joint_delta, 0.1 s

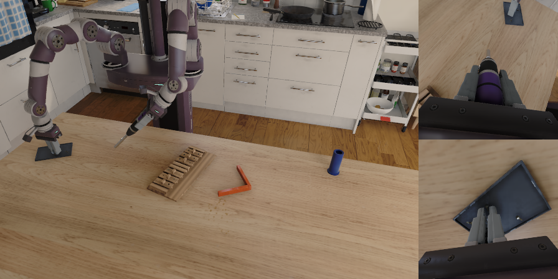R joints 18 55 21 79 3 30 161, 464 -315 20, -7 5 -100, -4 -100 -5, 7. L joints 8 8 50 101 80 45 31, 418 84 191, 24 -67 -71, -94 -34 0, 35. Torso joints 712. Base. Camera 1396 602 876, -79 -19 -58, -23 97 0

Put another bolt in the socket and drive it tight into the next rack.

R500487500509500505501501 L501499500501500502499491 B500500500
